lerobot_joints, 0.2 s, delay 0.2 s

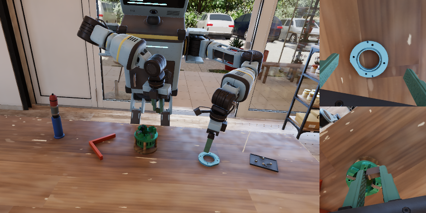R joints 131 2 -114 83 -57 67 89, 450 56 195, -18 10 -98, 35 94 3, 24. L joints 110 47 -104 88 95 -71 111, 535 283 92, -3 -11 -99, -95 32 0, 110. Torso joints 435. Base. Camera 1282 64 609, -90 0 -44, -3 100 5
{"right_j1.pos": 130.6, "right_j2.pos": 2.1, "right_j3.pos": -114.5, "right_j4.pos": 83.3, "right_j5.pos": -56.6, "right_j6.pos": 67.4, "right_j7.pos": 89.2, "right_grip.pos": 21, "left_j1.pos": 110.3, "left_j2.pos": 47.1, "left_j3.pos": -104.5, "left_j4.pos": 87.9, "left_j5.pos": 94.7, "left_j6.pos": -70.7, "left_j7.pos": 110.5, "left_grip.pos": 100, "t1.pos": 435.2, "forward.pos": 0.0, "left.pos": 0.0, "turn_left.pos": 0.0}

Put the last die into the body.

{"right_j1.pos": 125.8, "right_j2.pos": -0.8, "right_j3.pos": -113.2, "right_j4.pos": 78.4, "right_j5.pos": -62.6, "right_j6.pos": 75.3, "right_j7.pos": 57.9, "right_grip.pos": 0, "left_j1.pos": 106.8, "left_j2.pos": 43.9, "left_j3.pos": -107.1, "left_j4.pos": 84.3, "left_j5.pos": 87.4, "left_j6.pos": -68.2, "left_j7.pos": 111.0, "left_grip.pos": 100, "t1.pos": 435.3, "forward.pos": 0.0, "left.pos": 0.0, "turn_left.pos": 0.0}
